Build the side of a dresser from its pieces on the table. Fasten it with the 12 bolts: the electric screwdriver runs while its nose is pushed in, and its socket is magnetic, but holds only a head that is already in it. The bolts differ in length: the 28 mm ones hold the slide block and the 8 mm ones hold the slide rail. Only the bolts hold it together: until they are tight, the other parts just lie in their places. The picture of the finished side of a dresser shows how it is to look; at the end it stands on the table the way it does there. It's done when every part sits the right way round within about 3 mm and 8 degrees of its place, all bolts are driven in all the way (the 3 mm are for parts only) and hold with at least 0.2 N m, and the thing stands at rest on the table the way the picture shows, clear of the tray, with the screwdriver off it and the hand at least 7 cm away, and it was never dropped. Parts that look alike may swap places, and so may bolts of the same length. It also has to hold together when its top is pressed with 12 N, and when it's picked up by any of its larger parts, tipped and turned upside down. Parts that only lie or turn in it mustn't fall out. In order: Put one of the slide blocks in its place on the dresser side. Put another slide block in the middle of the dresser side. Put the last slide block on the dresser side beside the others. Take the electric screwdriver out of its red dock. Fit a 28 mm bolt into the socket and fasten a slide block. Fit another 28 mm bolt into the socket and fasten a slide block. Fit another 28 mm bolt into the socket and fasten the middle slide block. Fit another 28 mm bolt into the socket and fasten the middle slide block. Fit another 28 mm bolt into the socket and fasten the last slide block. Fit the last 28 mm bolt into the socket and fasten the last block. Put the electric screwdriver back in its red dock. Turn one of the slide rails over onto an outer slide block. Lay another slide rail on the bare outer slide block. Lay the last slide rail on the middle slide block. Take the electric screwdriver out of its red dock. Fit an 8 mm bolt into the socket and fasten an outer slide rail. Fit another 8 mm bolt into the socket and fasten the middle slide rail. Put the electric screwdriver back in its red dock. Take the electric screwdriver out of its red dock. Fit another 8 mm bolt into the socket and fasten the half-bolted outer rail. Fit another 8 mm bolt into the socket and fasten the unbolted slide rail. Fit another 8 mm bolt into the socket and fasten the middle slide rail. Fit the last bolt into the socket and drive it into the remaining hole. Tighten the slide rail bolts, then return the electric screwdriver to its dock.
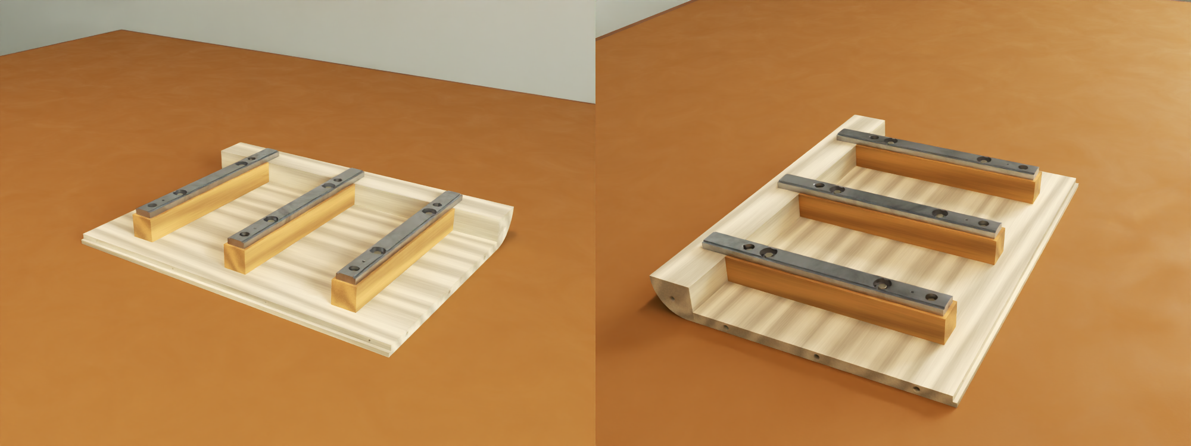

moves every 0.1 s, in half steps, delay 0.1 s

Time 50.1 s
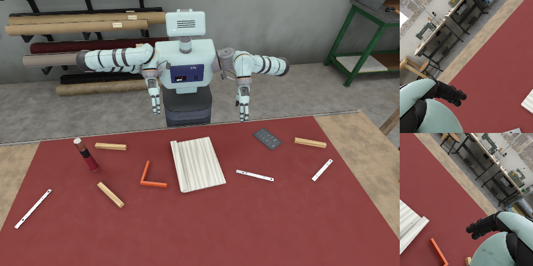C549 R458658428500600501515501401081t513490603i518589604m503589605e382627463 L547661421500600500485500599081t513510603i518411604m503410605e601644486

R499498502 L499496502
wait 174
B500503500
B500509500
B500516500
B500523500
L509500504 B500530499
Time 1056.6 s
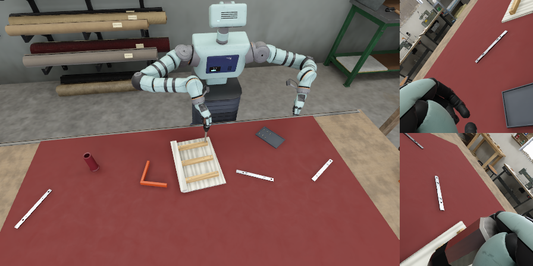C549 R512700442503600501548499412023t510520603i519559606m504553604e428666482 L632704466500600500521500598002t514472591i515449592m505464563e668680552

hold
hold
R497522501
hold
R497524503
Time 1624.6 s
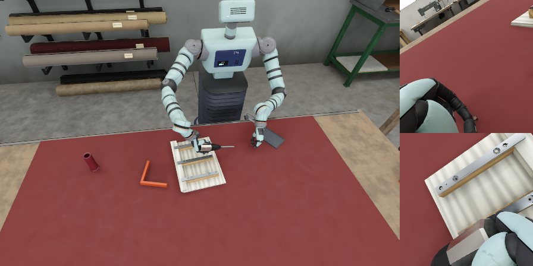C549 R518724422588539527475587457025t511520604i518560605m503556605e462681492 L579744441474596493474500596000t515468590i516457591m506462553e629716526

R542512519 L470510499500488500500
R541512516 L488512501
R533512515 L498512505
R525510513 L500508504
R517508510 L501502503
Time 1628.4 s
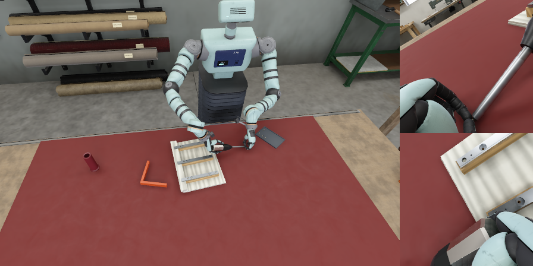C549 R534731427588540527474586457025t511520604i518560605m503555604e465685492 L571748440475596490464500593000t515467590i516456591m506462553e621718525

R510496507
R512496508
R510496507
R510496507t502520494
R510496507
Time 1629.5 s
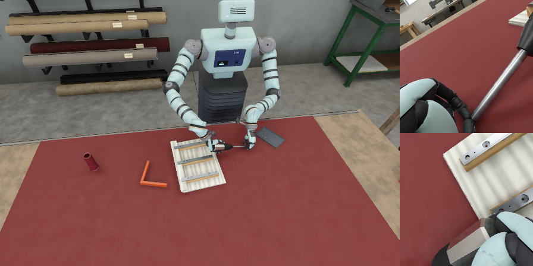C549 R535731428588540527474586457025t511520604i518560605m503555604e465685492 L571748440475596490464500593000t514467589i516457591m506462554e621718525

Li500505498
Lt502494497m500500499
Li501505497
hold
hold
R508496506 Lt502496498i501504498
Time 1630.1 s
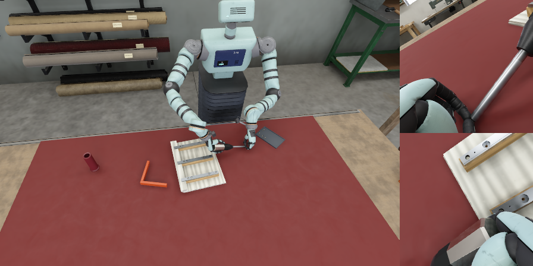C549 R535731428588540527474586457025t511520604i518560605m503555604e465685492 L571748440475596490464500593000t514467589i516457591m506462553e621718525

Lt500499500i500501500
Lt500501500i500499500
Lt500502500i500498500
Lt500503500i499497500
Lt501504500i499497500
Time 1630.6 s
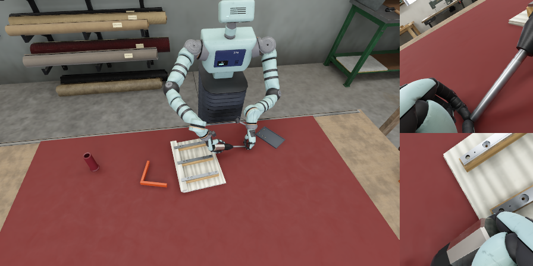C549 R536731428588540527474586457025t511520604i518560605m503555604e465685492 L571748440475596490464500593000t513468589i516455591m506462553e621718525

Lt502505501i499496501
L498498504t502505501i499496501
Lt503505502i499496501
Li499496501
Lt504503502
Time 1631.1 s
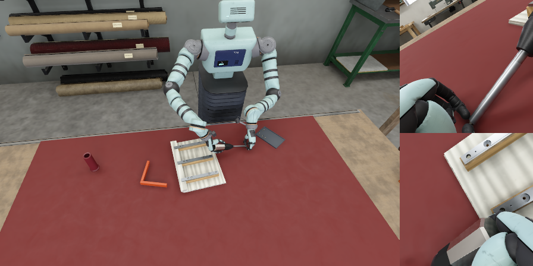C549 R536731428588540528474586457025t511520604i518560605m503555604e465685492 L571748440475596490465500593002t512472589i515452591m506462553e621718525

hold
Lt501500502i499497501m499501509
R497496501 Lt500499500i500501500
R494496499 Lt500497499i501503499m500500505
R488494497 Lt500495498i501506497m500500498
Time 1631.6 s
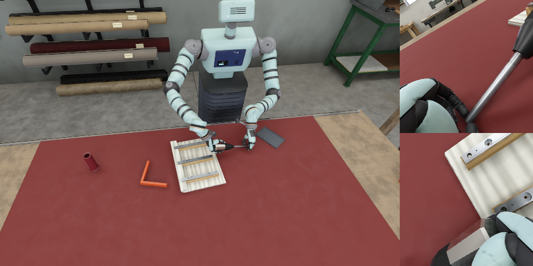C549 R536731428588539527475587457025t511520604i518560605m503555604e466685492 L571748441475596490465500594004t515473590i515450591m505464561e621718525

R482492496 Li501504498
R478490495 Lt499501501i499497501m500501500
R480488495 Lm500499503
R487486499m500492497 Lt499503503
R494488499 L501498503t499503503i499497502m500500502
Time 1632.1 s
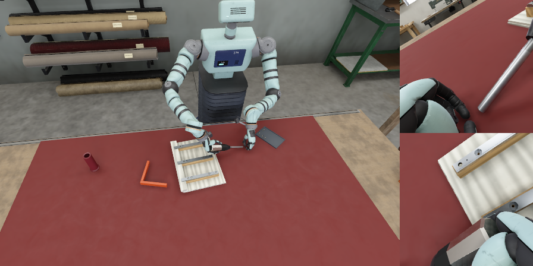C549 R531730426588540527474586457025t511520604i518560605m503555604e464684492 L571748440475596490465500594001t515471589i515451591m505463560e621718525

R497492501 Lm500500502
Lt500503502
hold
R501494503 Lt500504502
Li500498501
hold
hold
Lt499504502
hold
hold
Lt499504502
Li499499500
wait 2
Lt499504502
hold
Lt499505502
hold
Li500500501
R499494502 Lt500502501i500501500
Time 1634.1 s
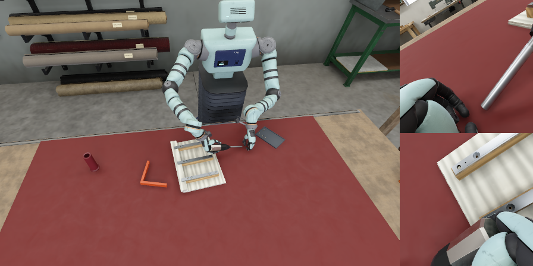C549 R530729426588540527474586457025t511520604i518560605m503555604e464684492 L571748440475596490465500593004t515472590i515448592m505463562e621718525

R496492500 Lt500498499i500503499m500500499
R490490498 Lt501495498i501505498m500500497
R483486494 Lt501494498i501505498
R474482490 L499496502i501504498m500500497
R463476485 L499488502m500500497
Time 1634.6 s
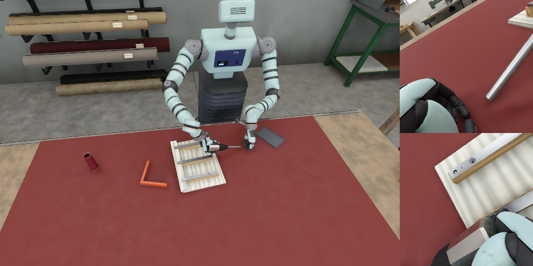C549 R527727424588540527474586457025t511520604i518560605m503555604e464683492 L571748440475596490465500593000t516468588i516453590m505463560e621718525

R458472486498502499500 L505478504t499504502i499496502m500500503
R462476487 L512466512m500501503
R471482491 L519456517m500500504
R484486497 L523448521
R493492501 L525450522
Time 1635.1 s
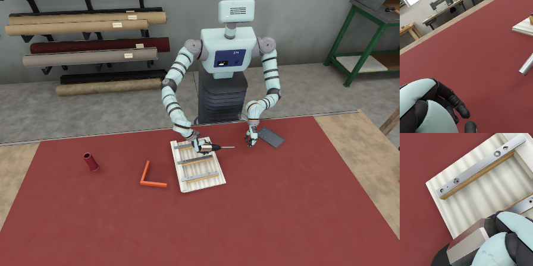C549 R517723420588539526474586456025t511520604i518560605m503555604e462680492 L573740443475596490464500593001t515471590i515450591m505464562e623718525

R498494504 L522464519
L516476514
hold
hold
hold
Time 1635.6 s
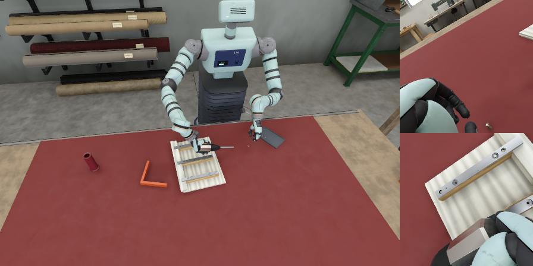C549 R517723420588540526474586456025t511520604i518560605m503555604e462680492 L577734446475596490465500593002t515471590i515450592m505463562e626718527

hold
L501496503
hold
hold
hold
hold
hold
hold
hold
Rm501492497
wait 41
R501486503
R501474503
R499460502
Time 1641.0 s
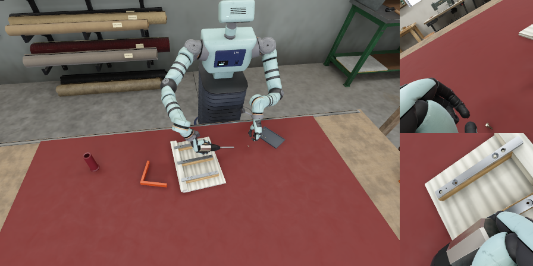C549 R517722420588540526474586456025t511520604i518560605m503555604e462680492 L577734446475596490465500593002t515471590i515450592m505463562e626718527

R499448502
R501450503
R500462504
R501476503
hold
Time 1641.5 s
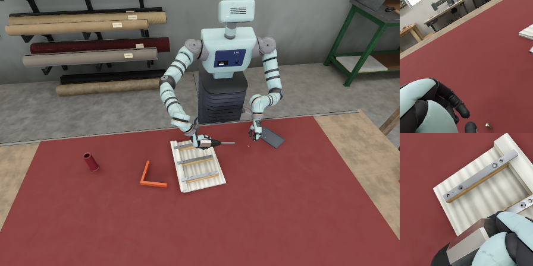C549 R516712420588540526474586456025t511520604i518560605m503555604e461675491 L577734446475596490465500593002t515471590i515450592m505463562e626718527

hold
hold
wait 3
L501494503e504494495
L501486503
L501474503
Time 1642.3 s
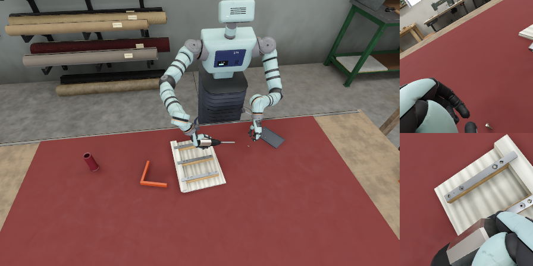C549 R517711420588540526474586456025t511520604i518560605m503555604e461675491 L577733446475596490465500593002t515471590i515450592m505463562e626718526

L499458502
L498448504
L498454504
L500466504
L503480503
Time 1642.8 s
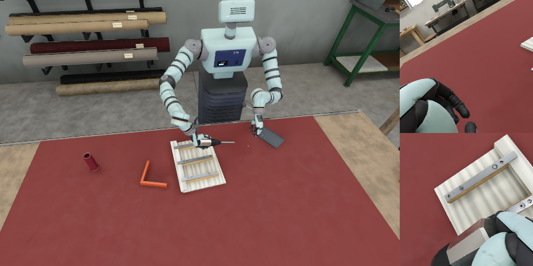C549 R516711420588540526474586456025t511520604i518560605m503555604e461675491 L577723446475596490465500593002t515471590i515450592m505463562e624715523

hold
hold
Rt502519495
hold
hold
B500496500
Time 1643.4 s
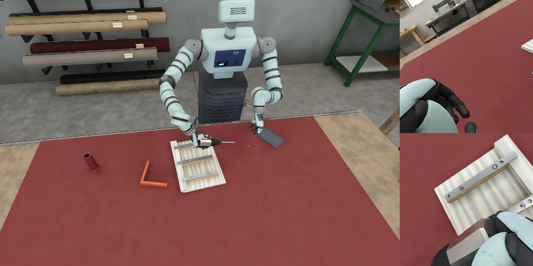C549 R517711420588540526474586456025t510520604i518560605m503555604e461675491 L577722446475596490465500593002t515471590i515450592m505463562e624714523

B500486500
B500474501
B500463501
L488496501 B500453500
B500445500
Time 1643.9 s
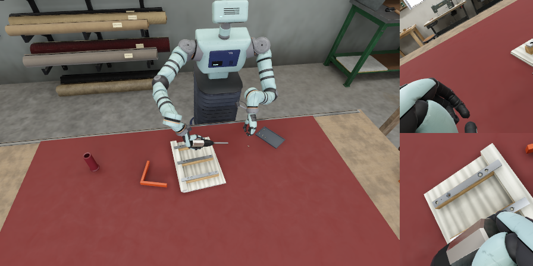C549 R505711418588540526474586456025t510520604i518560605m503555604e451675490 L565722444474596490464500593002t515471590i515450592m505463562e614714521

B500440501
B500437501
B500437501
B500438501
Rt503520494 B501443501
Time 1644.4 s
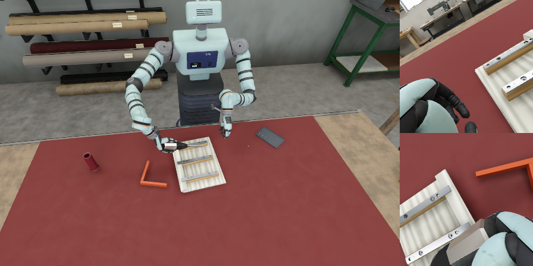C549 R471711413588539527475586456025t510520604i518560605m503555604e419675485 L531722439475596490464500593002t515471590i515450592m505463562e582714517

B501450501
B500460500
R508492506 B500470500
B500482500
hold
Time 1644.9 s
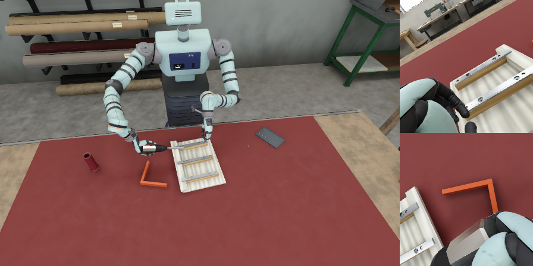C549 R449711409588539527475586456025t510520604i518560605m503555604e394675480 L509722436475596490464500593002t515471590i515450592m505463562e557715513

hold
hold
hold
hold
hold
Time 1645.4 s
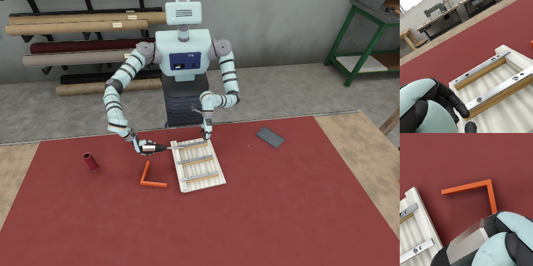C549 R449711409588540527474586456025t510520604i518560605m503555604e392675480 L509722436475596490464500593002t515471590i515450592m505463562e556714513

hold
hold
hold
hold
hold
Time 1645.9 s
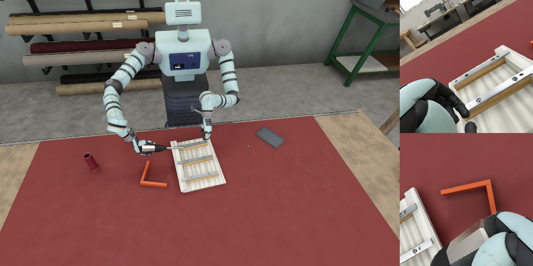C549 R449711409588540527475586456025t510520604i518560605m503555604e392675480 L509722436475596490464500593002t515471590i515450592m505463562e556714513

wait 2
R510496507 L505496504500496500500
R525496509 L511496505500492500500
R546498514 L523498508500486500500
R567498517 L534502511500478500500
R581498519 L544502515500470500500
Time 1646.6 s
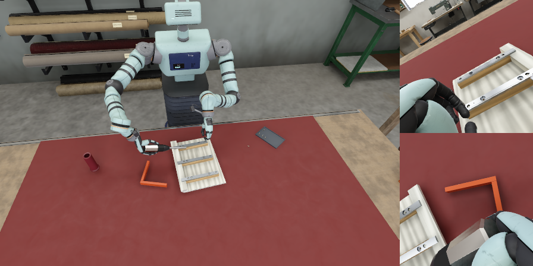C549 R454712410588540527475586456025t510520604i518560605m503555604e394675480 L511722436476596489458500591002t515471590i515450592m505463562e555715514

R593496518 L548502515500466500500
R597494518 L550502516500464500500
R598496520 L553502515498464499500
R597500519 L551502514501464498500e495510511
R591506517 L548500515501464498500
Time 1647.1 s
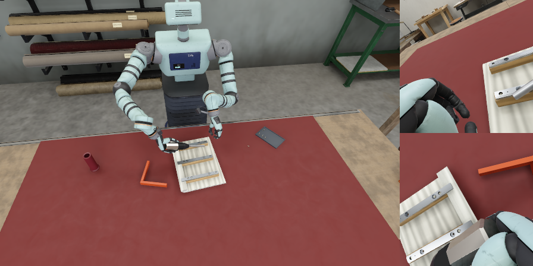C549 R479712414588540527475586456025t510520604i518560605m503555604e405676476 L525723439480596481432500574002t515471590i515450592m505463562e554720519

R584514518 L547502517501466498500
R581526519 L547502517500466500500
R570530516 L548500515500464500500
R552530512 L548502515501464498500
R531522510 L546502514499464497500
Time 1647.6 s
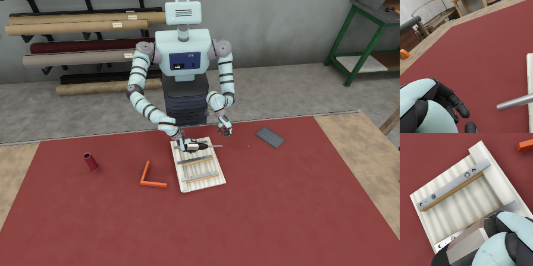C549 R502719418588540527475586456025t510520604i518560605m503555604e421679475 L538725442486596476412499547002t515471590i515450592m505463562e550724522

R513510506 L545500516499464497500e491502500
R503500503 L545500516501464498500
L544500515501464498500
L542502514500464500500
L544502513500464500500
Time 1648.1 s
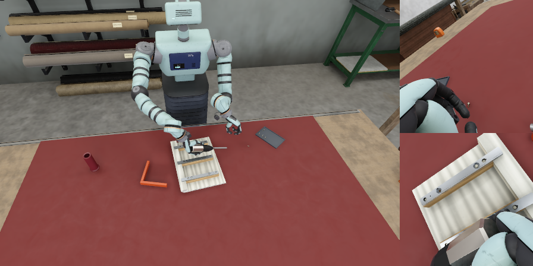C549 R507723419588540527475586456025t510520604i518560605m503555604e426681476 L552726446496596473401500515002t515471590i515450592m505463562e545725523

L546502514501464498500
L549502513499466497500
L547504512499468497500e489494491
L542508510500470500500
L530514507500476500500
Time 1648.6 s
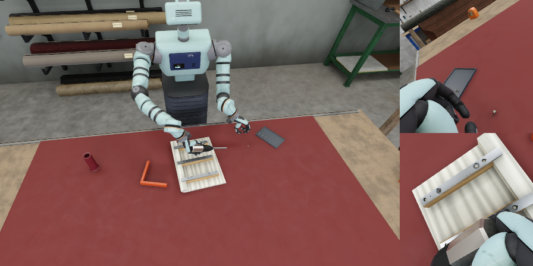C549 R507723419588540527474586456025t510520604i518560605m503555604e426681476 L565728449505596473402500483002t515471590i515450592m505463562e541725521

L520522505501484498500
L511522505501492498500
L503516503
L499508502
L499500502498500499500
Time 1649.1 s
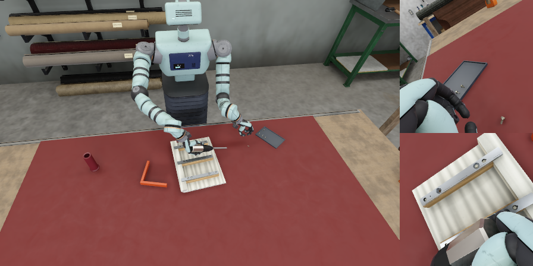C549 R507723419588540527474586456025t510520604i518560605m503555604e426681475 L571733450508596475405500470002t515471590i515450592m505463562e541725522

hold
hold
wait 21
L499498502
L503502499500498500500
L505508494
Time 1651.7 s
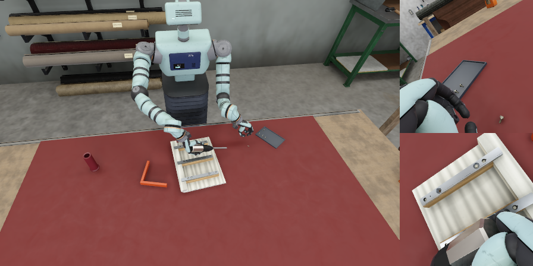C549 R507723419588540527475586456025t510520604i518560605m503555604e426681475 L571734449508596474405500470002t515471590i515450592m505463562e541725522

L511520485500496500500
L515530481500494500500
L514534480500494500500
L512532479499494502500
L508526482497496501500
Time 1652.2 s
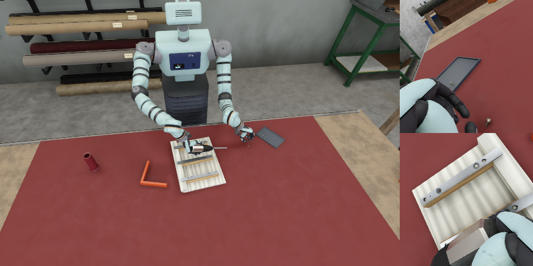C549 R507723419588540527474586456025t510520604i518560605m503555604e426681475 L574741445510596475406501466002t515471590i515450592m505463562e545723520

L505522489498498499500
L503516497
L499510502
L498504504
L498502504
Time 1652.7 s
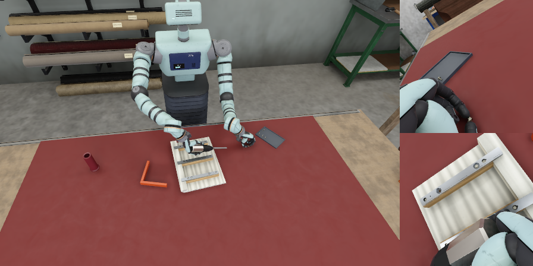C549 R507723419588540527474586456025t510520604i518560605m503555604e426681475 L575748441510596475407501463002t515471590i515450592m505463562e547721518

hold
hold
L499502502t499497501i500502501
Lt499495501i500504501
hold
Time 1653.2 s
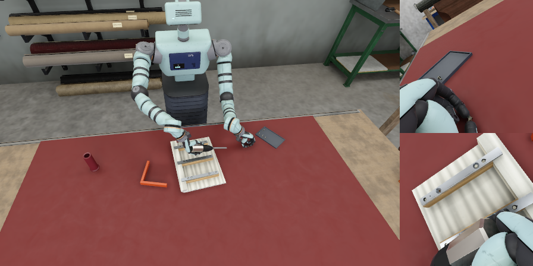C549 R507723419588540527475586456025t510520604i518560605m503555604e426681476 L575748441510596475407501463001t515471590i515450591m505463562e547721518

Lt500496500i501505500
Lt500502500i501505500
Lt500501499i500501499
Rt504520495 Lt500498499i500502499m500500499
L497498501t500495498i500503498m500500497
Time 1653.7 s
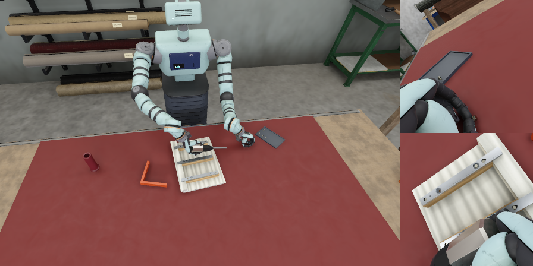C549 R507723419588540527475586456025t510520604i518560605m503555604e426681476 L575748442510596475407501463000t515467590i516456591m505463562e547721518

Rt504520494 L498494504t501495498i501504498
Rt503520494 L498490504t501495498m500500497
Rt502520494 L498486504m500500497
L498482504i501505498
L501482503m500500497
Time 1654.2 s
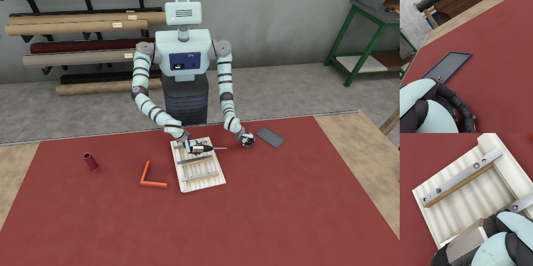C549 R507723419588540527474586456025t512520604i518560605m503555604e426681475 L575747442510596475407500463000t515466590i516455591m505463558e547722518

L501486503
L499488502t501495497i500505497m500500498
Lm500500498
Lm500500498
hold
